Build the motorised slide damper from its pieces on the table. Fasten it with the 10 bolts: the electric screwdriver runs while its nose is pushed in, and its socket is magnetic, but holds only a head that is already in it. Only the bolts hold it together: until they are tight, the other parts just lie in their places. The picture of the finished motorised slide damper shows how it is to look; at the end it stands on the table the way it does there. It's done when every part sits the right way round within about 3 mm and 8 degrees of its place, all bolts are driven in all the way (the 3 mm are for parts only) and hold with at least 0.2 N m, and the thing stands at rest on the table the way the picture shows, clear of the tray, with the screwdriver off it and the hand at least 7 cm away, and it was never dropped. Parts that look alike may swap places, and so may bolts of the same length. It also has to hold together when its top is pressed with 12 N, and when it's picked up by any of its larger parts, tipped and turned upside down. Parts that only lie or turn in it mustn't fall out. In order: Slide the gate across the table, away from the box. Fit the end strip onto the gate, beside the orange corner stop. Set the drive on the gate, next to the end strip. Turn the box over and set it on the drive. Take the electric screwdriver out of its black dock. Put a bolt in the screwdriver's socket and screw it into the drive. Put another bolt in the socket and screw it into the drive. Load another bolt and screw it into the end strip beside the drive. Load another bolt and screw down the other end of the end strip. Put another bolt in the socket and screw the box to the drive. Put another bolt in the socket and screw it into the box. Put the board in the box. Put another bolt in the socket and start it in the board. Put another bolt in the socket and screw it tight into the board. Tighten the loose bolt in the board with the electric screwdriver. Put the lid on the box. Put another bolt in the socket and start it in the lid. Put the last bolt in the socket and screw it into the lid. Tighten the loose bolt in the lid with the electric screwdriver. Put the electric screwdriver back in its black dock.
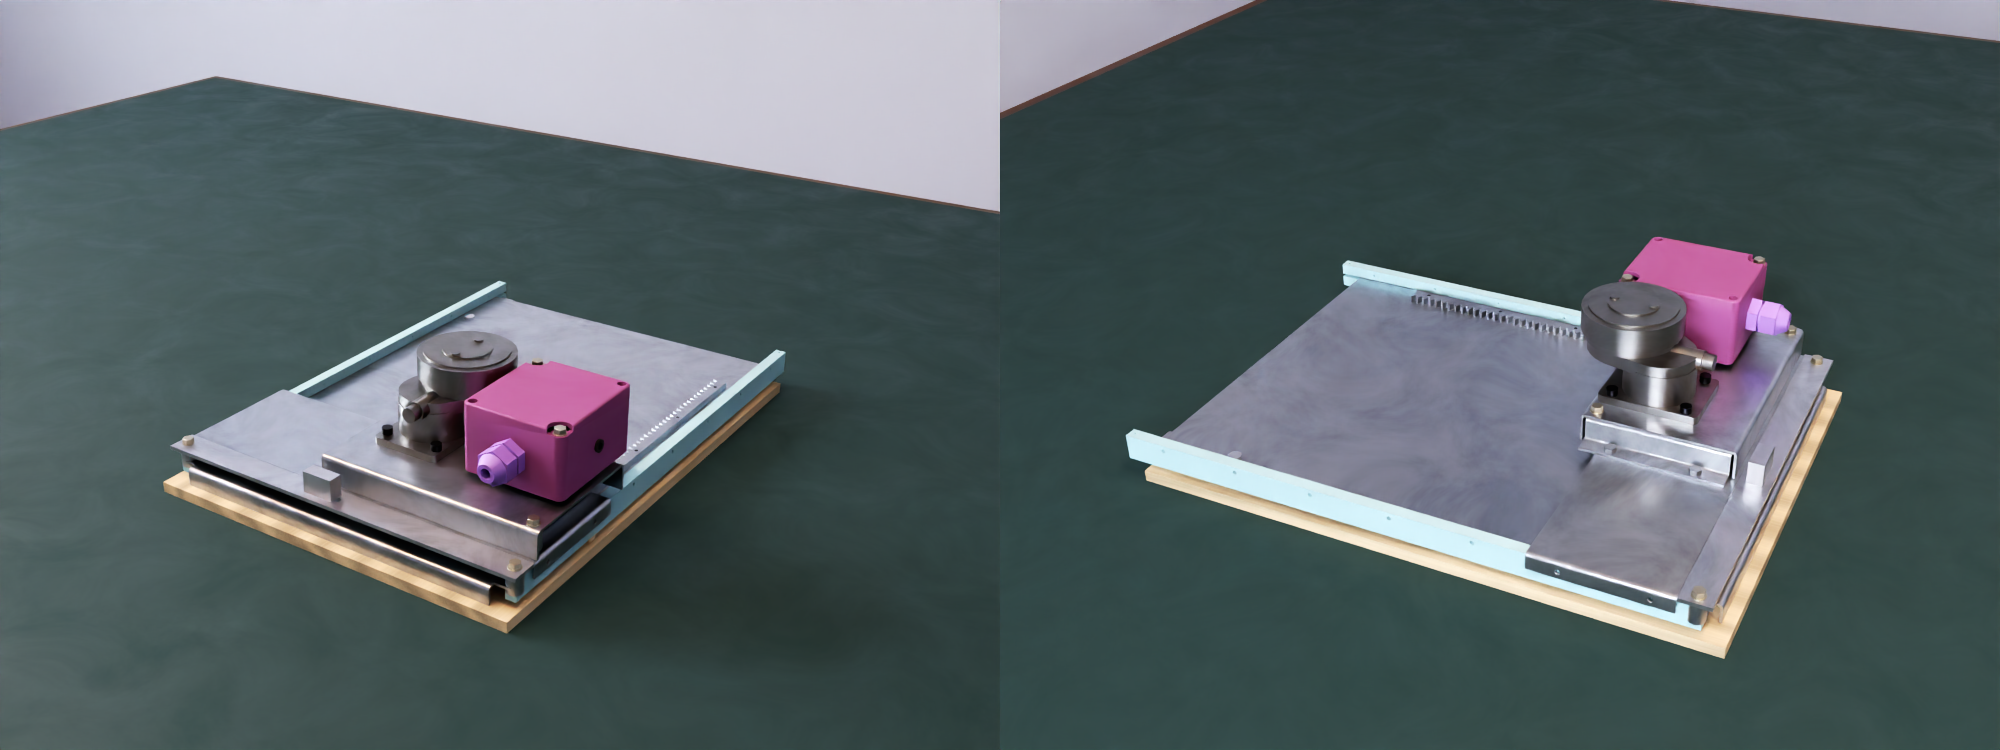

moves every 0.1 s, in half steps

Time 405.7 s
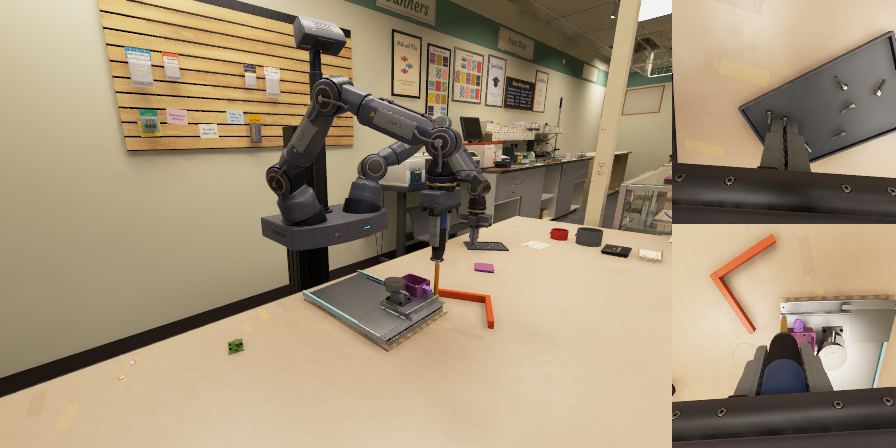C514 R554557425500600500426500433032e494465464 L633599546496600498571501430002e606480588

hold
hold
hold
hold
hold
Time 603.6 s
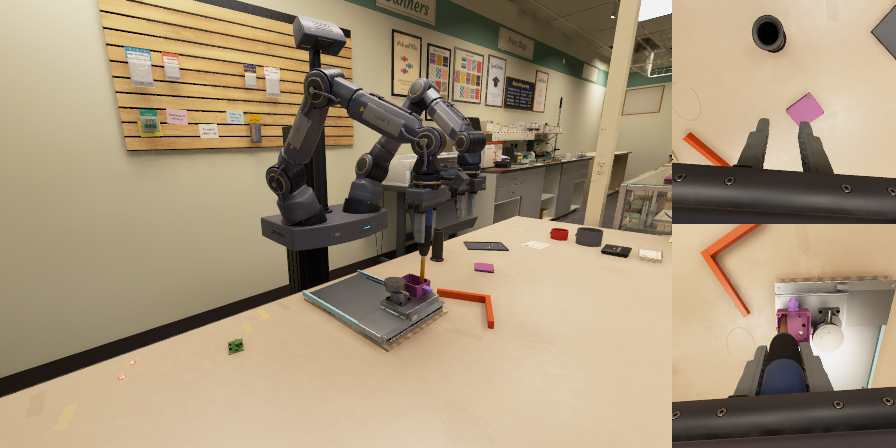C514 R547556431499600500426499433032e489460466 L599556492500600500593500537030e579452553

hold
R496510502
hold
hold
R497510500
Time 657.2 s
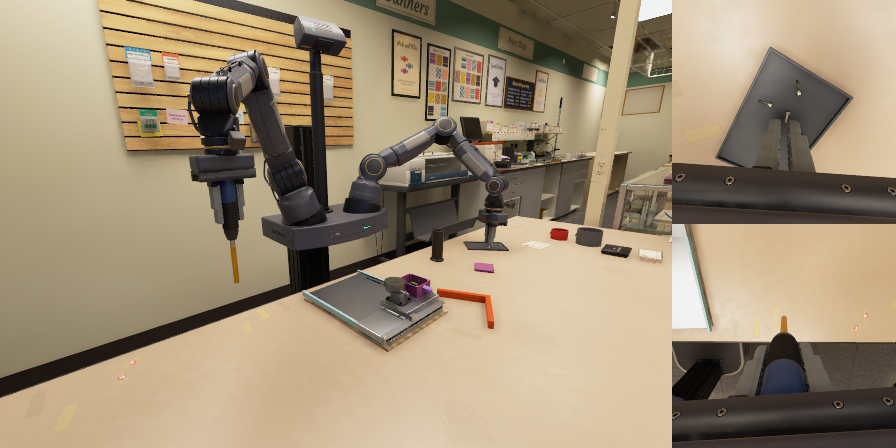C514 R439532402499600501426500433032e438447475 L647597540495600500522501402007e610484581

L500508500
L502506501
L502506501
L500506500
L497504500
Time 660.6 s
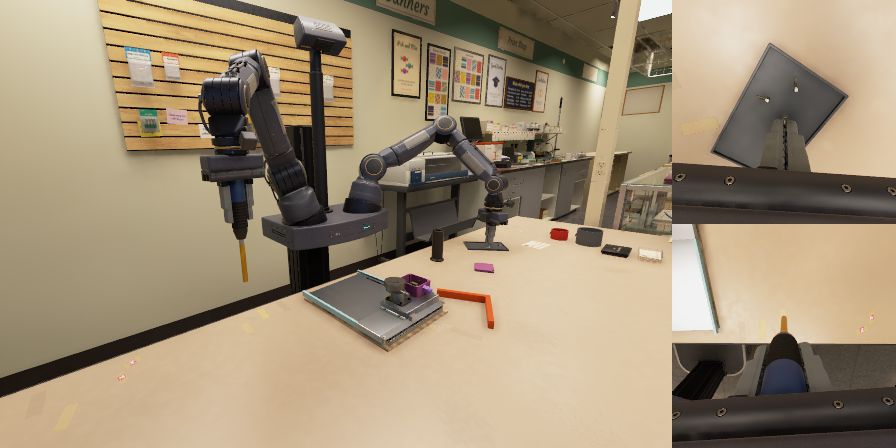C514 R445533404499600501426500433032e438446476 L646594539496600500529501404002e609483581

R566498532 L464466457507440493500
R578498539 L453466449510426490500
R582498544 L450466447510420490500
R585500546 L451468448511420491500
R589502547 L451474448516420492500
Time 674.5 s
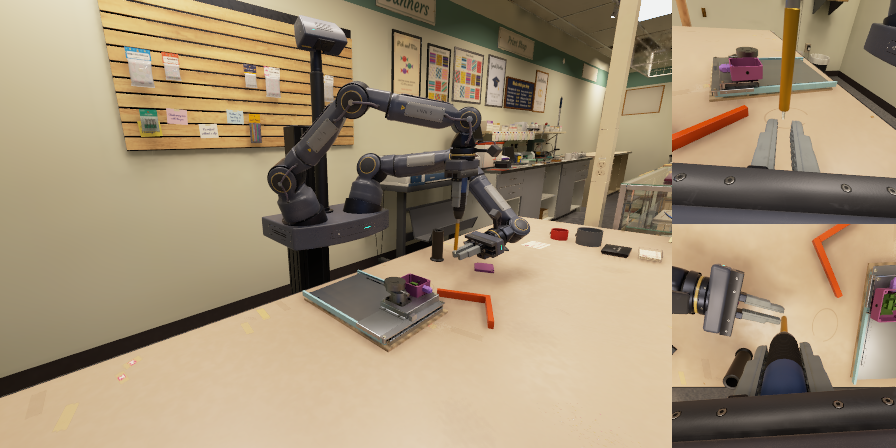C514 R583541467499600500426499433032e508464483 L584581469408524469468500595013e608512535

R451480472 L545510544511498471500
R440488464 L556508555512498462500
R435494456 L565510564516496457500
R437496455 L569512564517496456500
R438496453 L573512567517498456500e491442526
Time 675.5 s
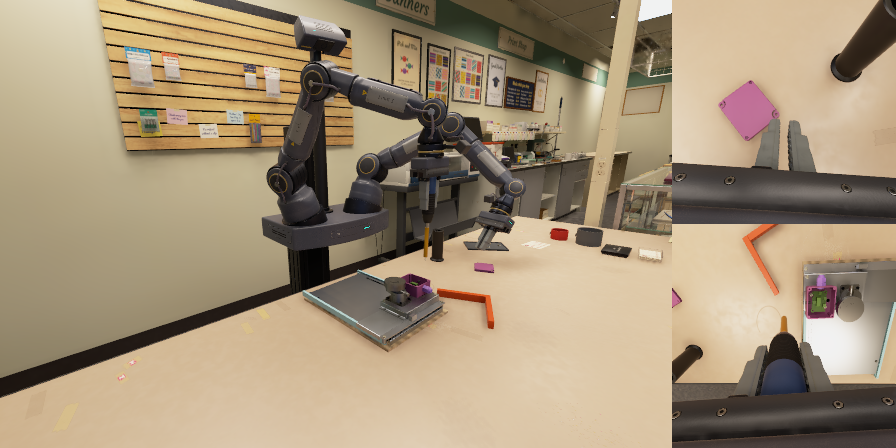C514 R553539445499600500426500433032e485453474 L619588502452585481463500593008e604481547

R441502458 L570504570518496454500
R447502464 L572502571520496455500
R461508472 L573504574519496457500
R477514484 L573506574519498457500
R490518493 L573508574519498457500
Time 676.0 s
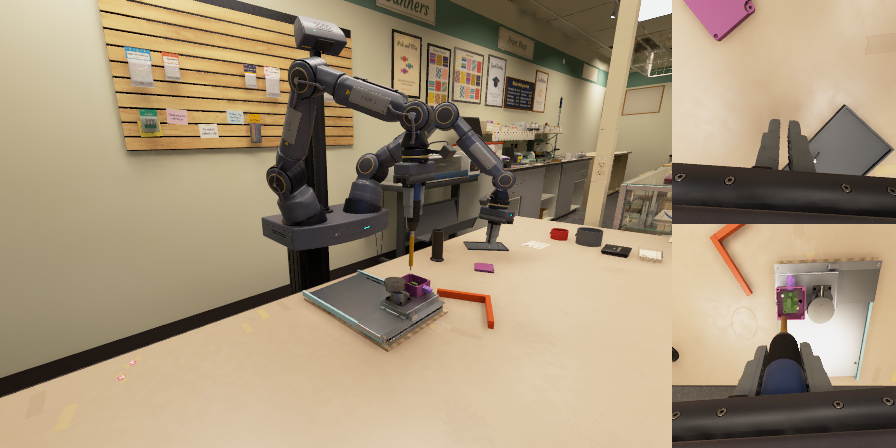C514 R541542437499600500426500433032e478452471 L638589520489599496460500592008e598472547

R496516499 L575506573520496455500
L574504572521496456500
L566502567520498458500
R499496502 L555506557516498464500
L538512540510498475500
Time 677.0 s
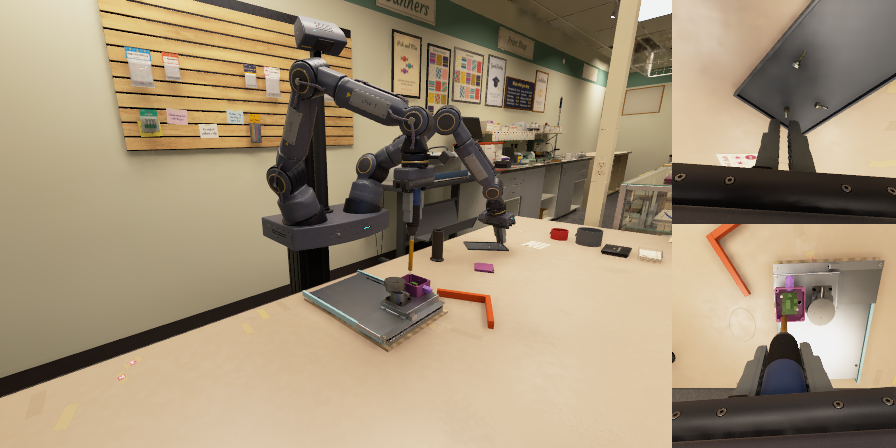C514 R541544437499600500426499433032e479453471 L660595541531594515457500591008e595476536

hold
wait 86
R497498500
R499510502 L497502500
R500524503 L497508500
R499528502 L497508500
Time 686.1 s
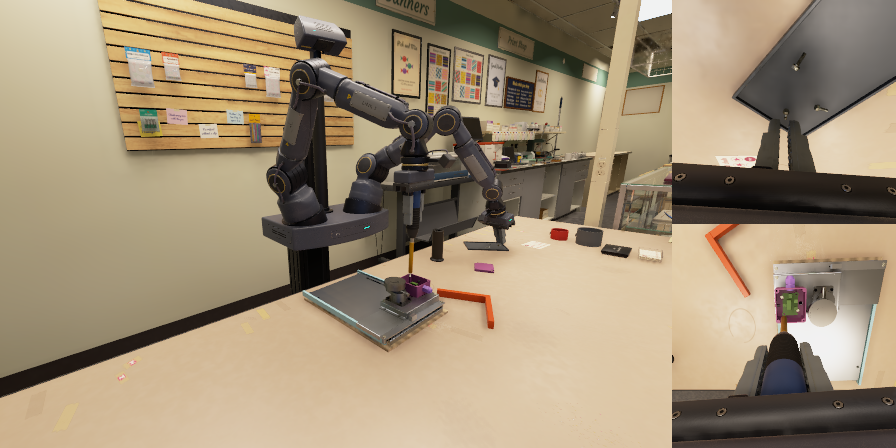C514 R542547437499600500426499433032e480453470 L659596541531594515458499591008e596477536

R499520502 L497504500
R496510502 L496502502
R496504502 L496502502
R497502500 L499500502
R498502499
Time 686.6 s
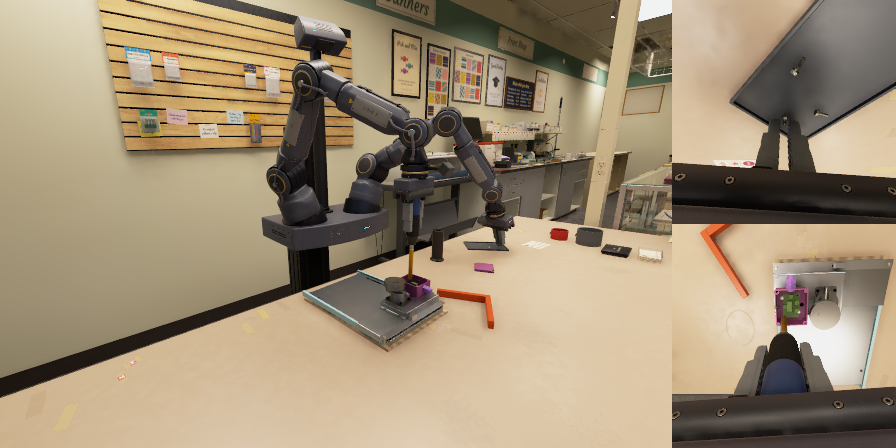C514 R542551437499600500426499433032e481454469 L659598541531594515457500590008e596478536

hold
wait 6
R497496500
R497494500 L497498500
R496494502
R496496502
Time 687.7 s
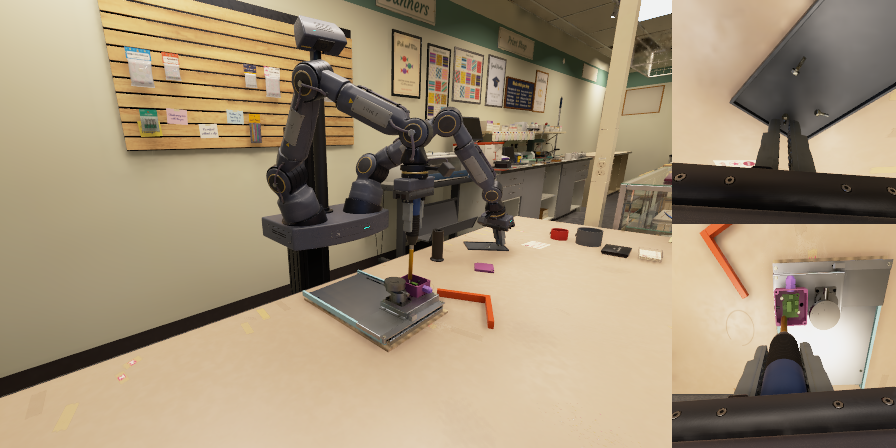C514 R541550437499600500426499433032e481454469 L659598541531594515457499591008e596478536

hold
R497500500
R498500499
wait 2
R497498500
hold
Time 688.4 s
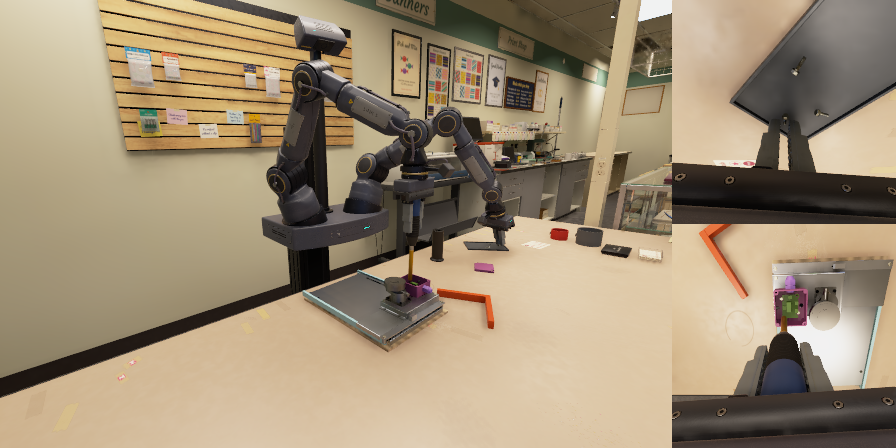C514 R541551437499600500426499433032e481454469 L659598541531594515457499591008e596478536

R496500502
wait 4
R497496500
hold
hold
R500498500
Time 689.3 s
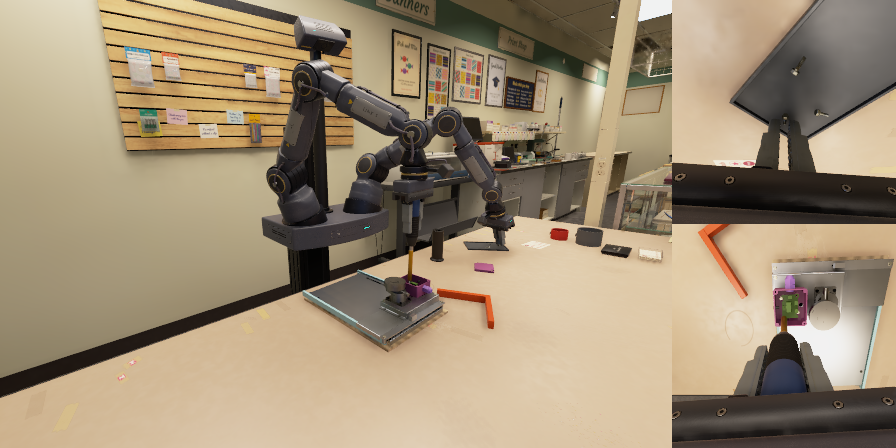C514 R541551437499600500426499433032e481454469 L659598541531594515457499591008e596478536

R500500500
R498502499
R497502498
hold
R497500500
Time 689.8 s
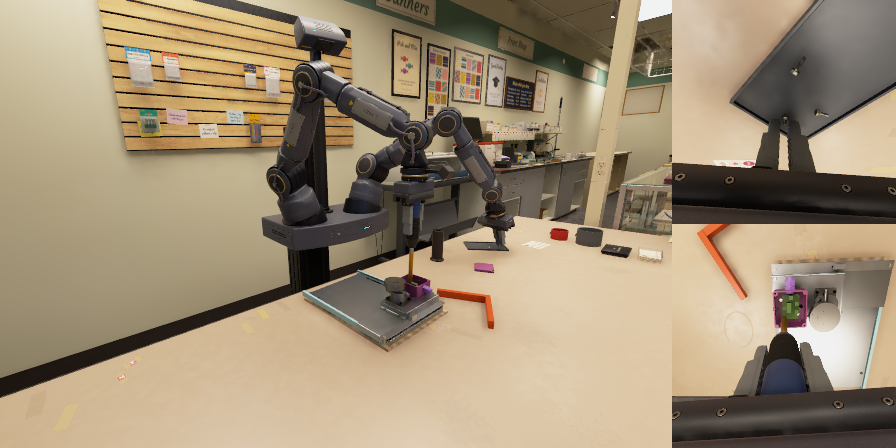C514 R541552436499600500426499433032e481455469 L659598541531594515457499591008e596478536

R499500502
hold
R500500503
hold
R498500503
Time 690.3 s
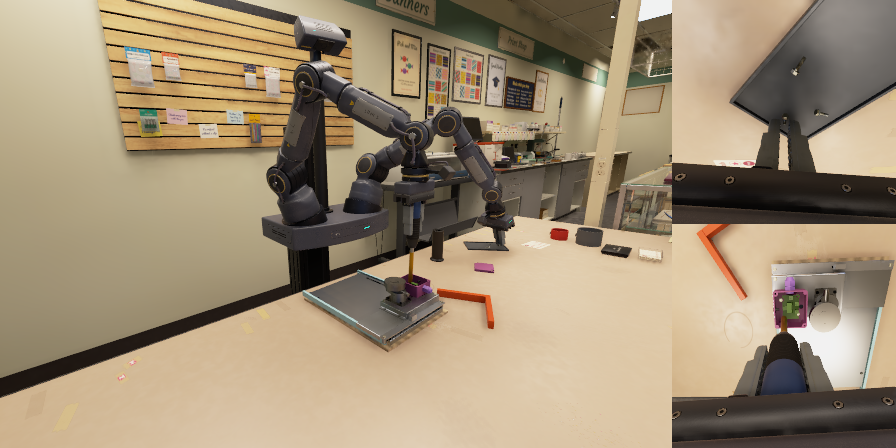C514 R542552436498600500426499433032e482455469 L659598541531594515457500591008e596478536

hold
R496502502
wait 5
R497500500
R497498500
R497496500
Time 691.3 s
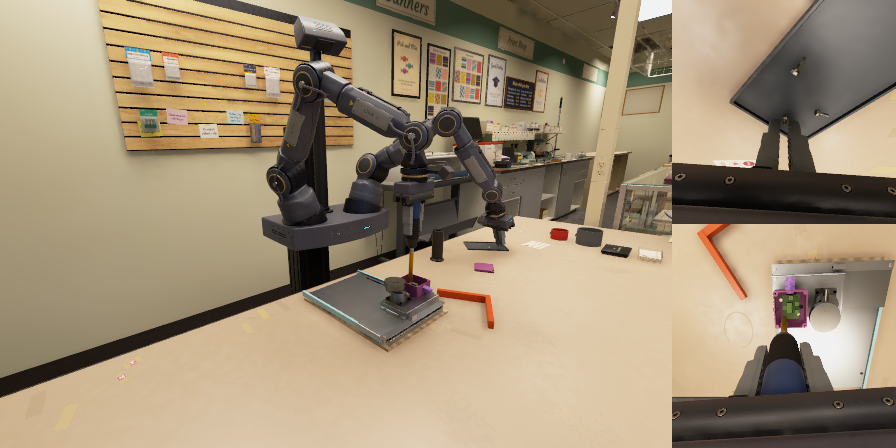C514 R541552436499600500426499433032e482455469 L659598541531594515457499591008e596478536

hold
hold
R499496502
hold
R500498500
hold
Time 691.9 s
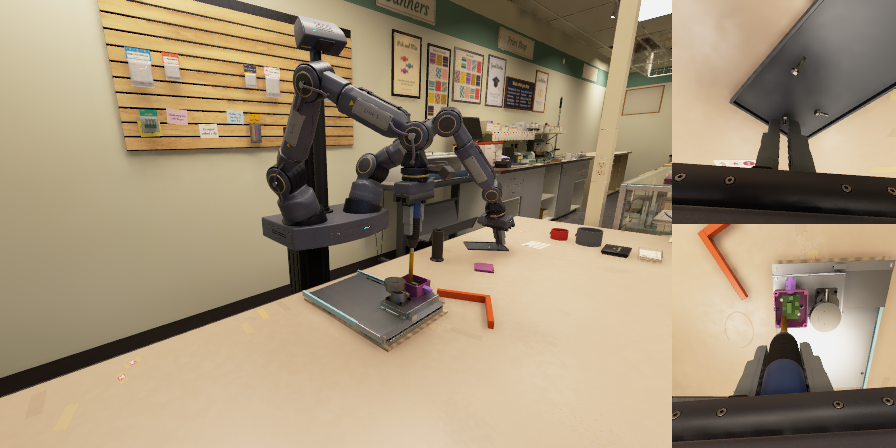C514 R542552436499600500426499433032e482455469 L659598541531594515457499591008e596478536

R498500499
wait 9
R497500500
R497502500
R497504500
R497506500
R497508500
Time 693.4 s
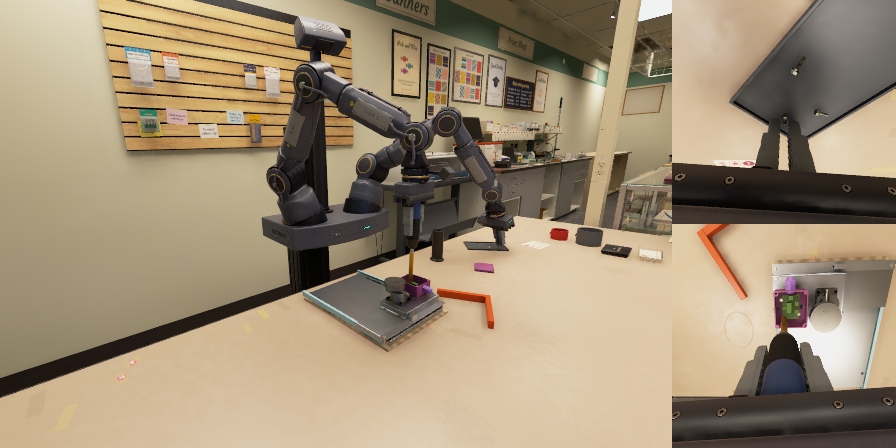C514 R542553436499600501426499433032e482455468 L659598541531594515457500591008e596478536

R494508501
hold
hold
R497504500
hold
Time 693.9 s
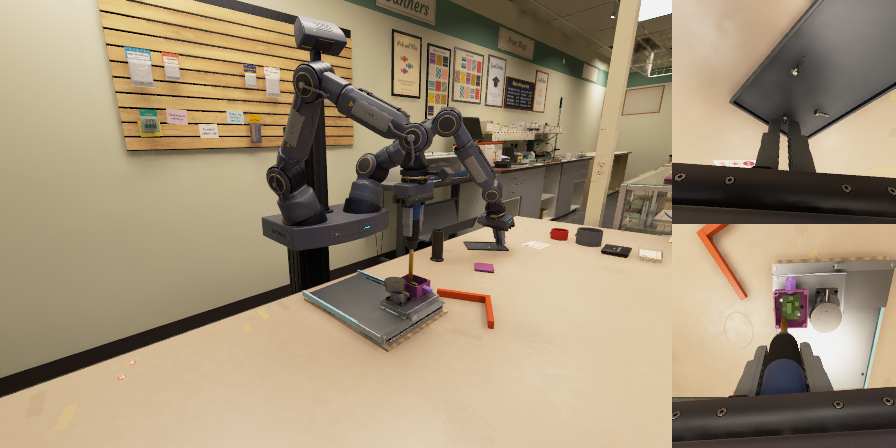C514 R541553436499600501426500433032e482455468 L659598541531594515457500591008e596478535

hold
hold
hold
hold
hold
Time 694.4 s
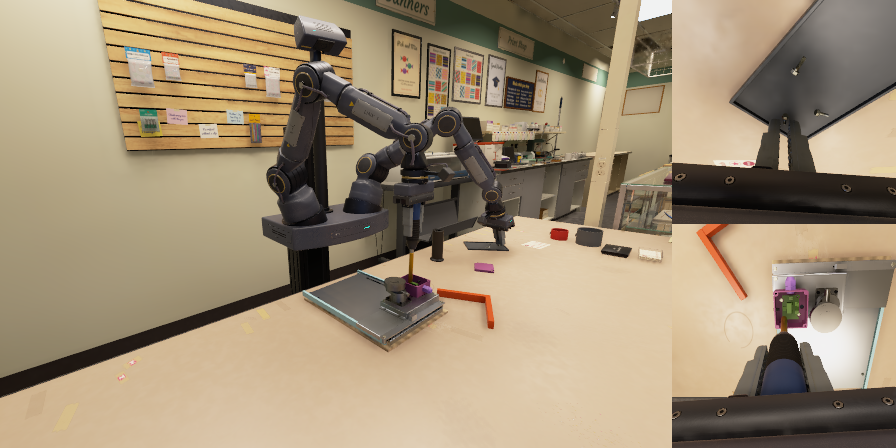C514 R541553436499600501426500433032e482455468 L659598541531594515458499591008e596478535

hold
hold
hold
hold
hold
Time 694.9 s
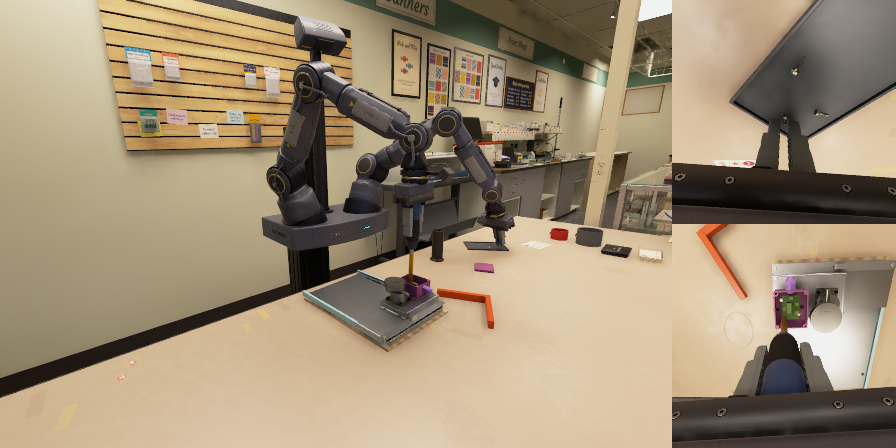C514 R541553436499600501426500433032e482455468 L659598541531594515457500591008e596478535

hold
hold
hold
hold
hold
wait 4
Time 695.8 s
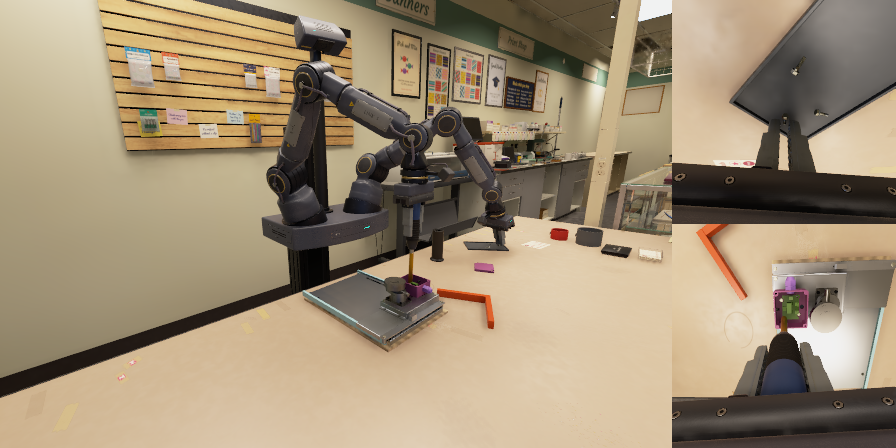C514 R541553436499600501426500433032e482455468 L659598541531594515457500591008e596478535

hold
hold
hold
hold
hold
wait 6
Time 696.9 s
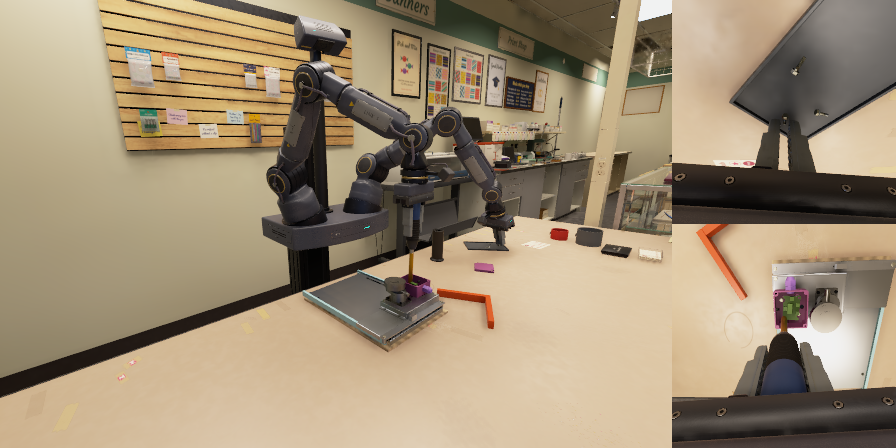C514 R541553436499600501426500433032e482455468 L659598541531594515457500591008e596478536

hold
hold
hold
hold
hold
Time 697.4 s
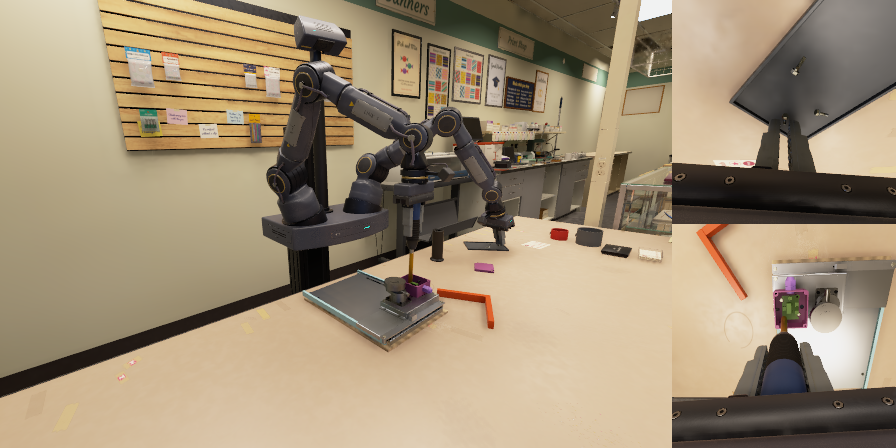C514 R541553436499600501426500433032e482455468 L659598541531594515457500591008e596478536

hold
hold
hold
hold
hold
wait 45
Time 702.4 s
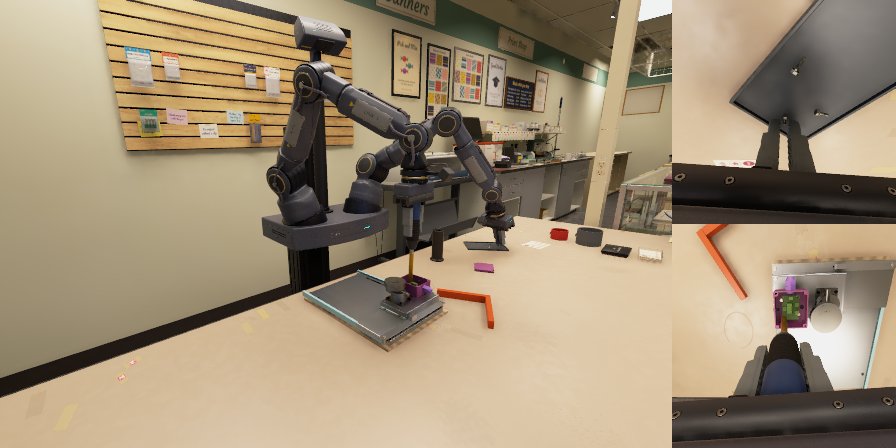C514 R541553436499600501426500433032e482455468 L659598541531594515457500591008e596478536

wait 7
L497498500500500500503
L497498500500500500503
L499498502500500500503
L500498500500500500503
L500498500500500500496
L497498500
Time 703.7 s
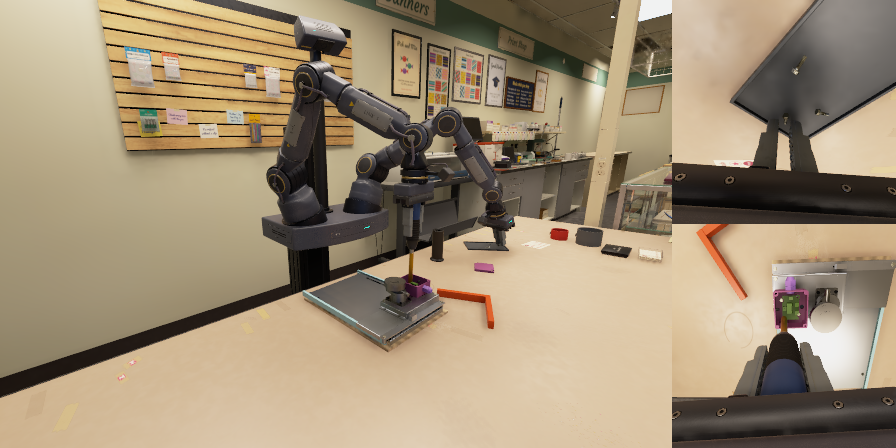C514 R541553436499600501426500433032e482455468 L660598541531594515458499591009e596478536

hold
hold
L497498500499500502500
L492500501495500507500
L489500502492500514500
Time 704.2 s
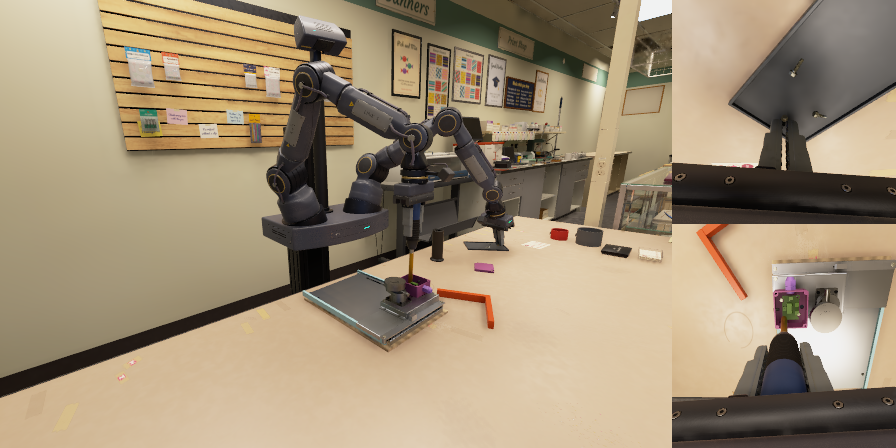C514 R541553436499600501426500433032e482455468 L658598541527595513457500590004e597478537

L489500502492500519500
L490500503492500519500
L490500503490500517500
L490500503490500517500
L490502503492500519500
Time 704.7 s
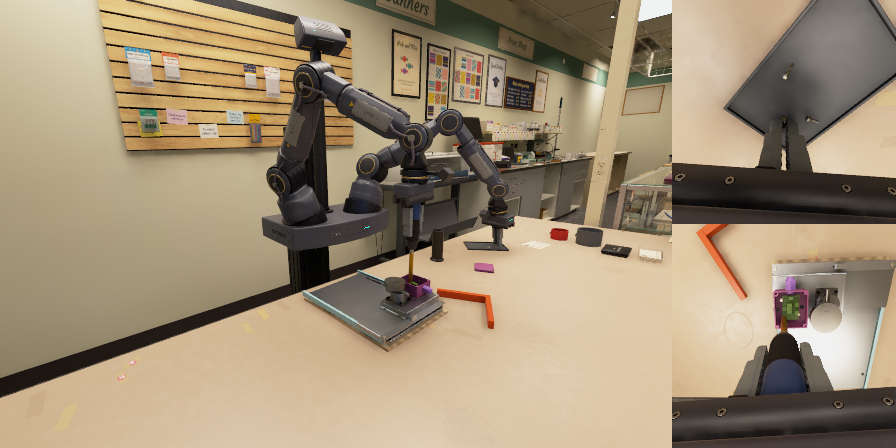C514 R541553436499600500426500433032e482455468 L656599542511599505458500591004e602478549

L489502502493500517500
hold
L497498500498500503500
hold
L497498500500500500495
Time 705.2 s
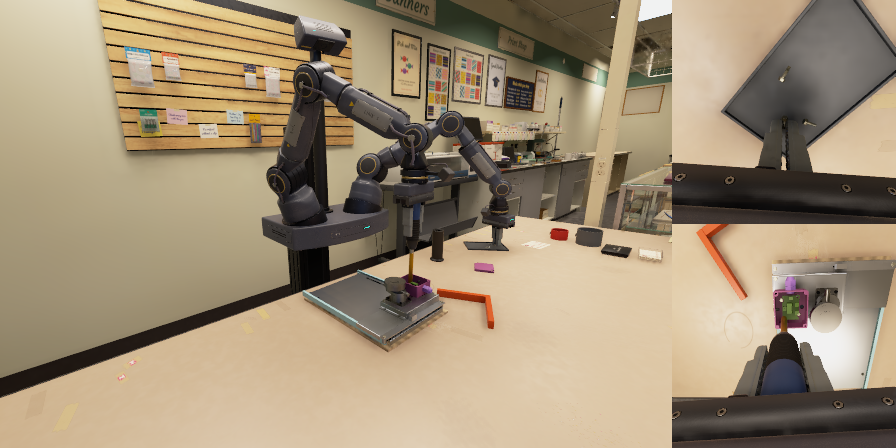C514 R541553436499600500426500433032e482455468 L655599542505600503458500591004e605479553

hold
hold
hold
hold
hold
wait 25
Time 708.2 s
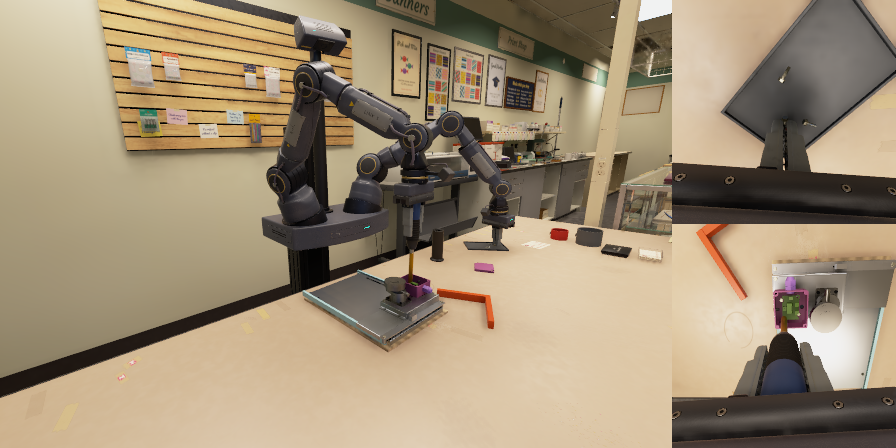C514 R541553436499600500426500433032e482455468 L655599542505600503458500591002e604479553

hold
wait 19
R497500500 L497494500
R497490500 L494480498
R497478500 L487464491499500502500
R499460502 L467456471497500505500
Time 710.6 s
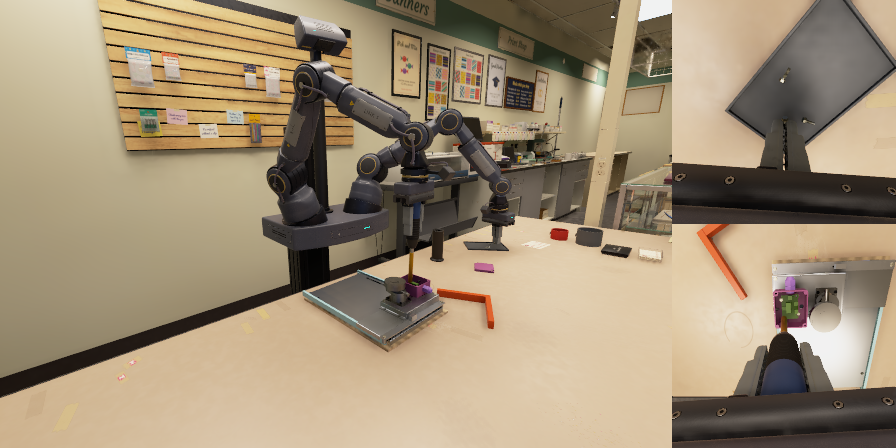C514 R541552436499600500426499433032e481455469 L654596541504600502458500591002e603477553

R504446505 L446458452496502509500
R515446513 L433462432495504514500
R526450521 L430466423493504517500
R543462533 L427474416490504520500
R555474540 L424480414490504525500
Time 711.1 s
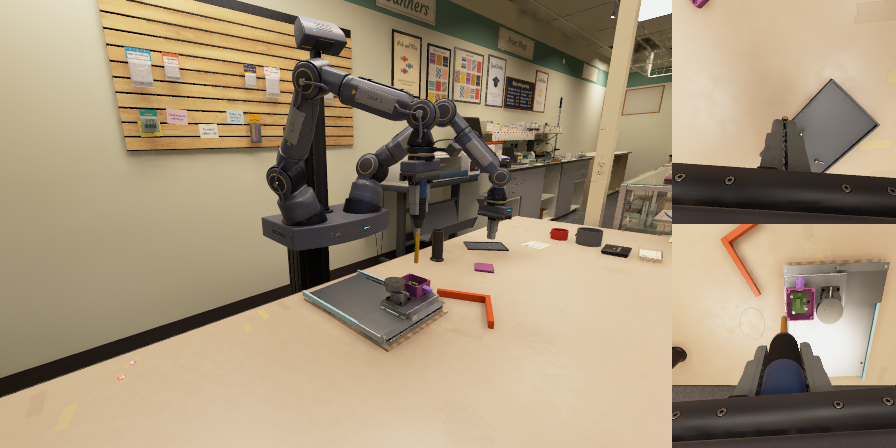C514 R547539441499600500426499433032e482453473 L638586524492600497460500592002e596469550

R562484544 L421490414488504531500
R560486543 L418494419486504534500
R561490546 L417496421483502537500
R560494547 L420496423484502540500
R562496551 L419494425483504542500
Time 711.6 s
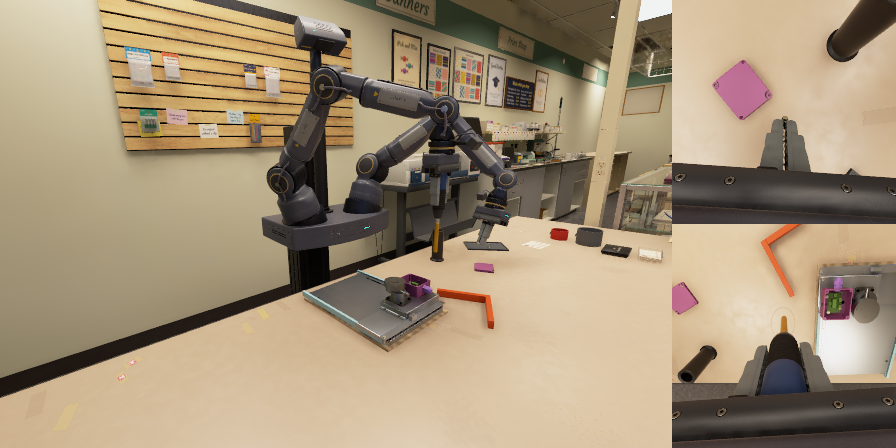C514 R564537452499600500426499433032e493456477 L618585502462591486463499593002e599474546

R562498551 L421492429483504542500
R560498553 L426490432481502543500
R557500548 L431488436483502544500
R547498541 L435488439482502546500
R537498531 L437490443483502544500
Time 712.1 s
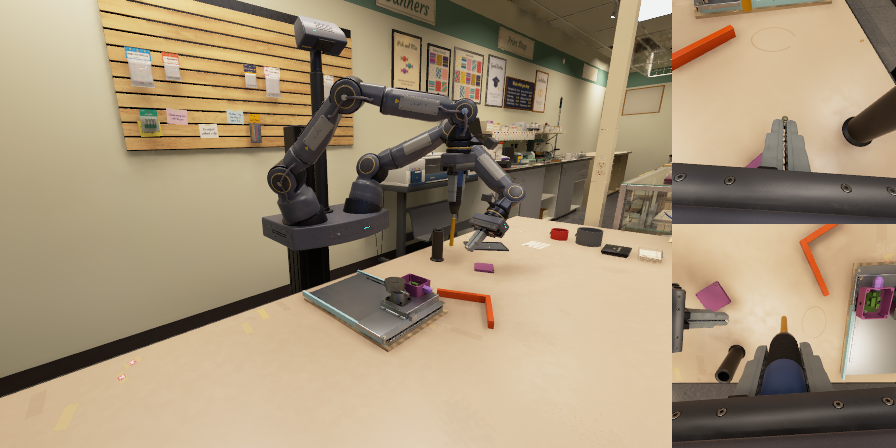C514 R580537465499600500426499433032e505462483 L599582484429566475466500594002e605488542

R525498523 L442490447483502544500
R516498516 L446490449484502543500
R507496507 L449490451485502541500
L455490456487502535500
L467494467490500527500
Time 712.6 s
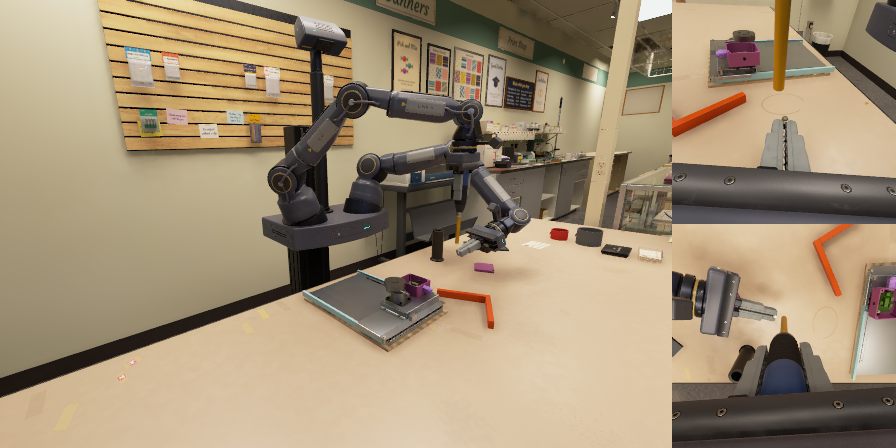C514 R584537468499600500426499433032e509465485 L586580471410532470468500595002e608507537

L477496477494500518500
L488498489496500509500
hold
hold
hold
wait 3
